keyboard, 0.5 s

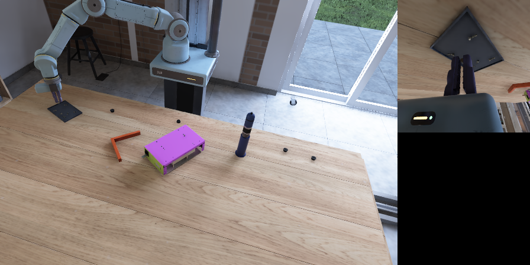R -628 774 1000, 6 99 -16, 92 1 39, 6. Base. Camera 825, 5 69 73, 100 -7 0

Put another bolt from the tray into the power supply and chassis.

> d66 r27 s36 i10 e19 j2 x6
